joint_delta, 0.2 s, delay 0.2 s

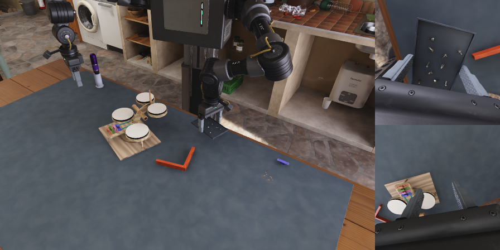R joints 110 52 -119 110 -74 7 3, 480 -381 256, 0 1 -100, -59 -81 0, 60. L joints 78 31 -113 124 -71 -24 61, 362 206 89, 0 0 -100, 86 -50 0, 96. Torso joints 805. Camera 1268 443 823, -73 -28 -62, -36 93 0

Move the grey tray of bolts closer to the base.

R503518498510496494500500 L505488504495495507501490
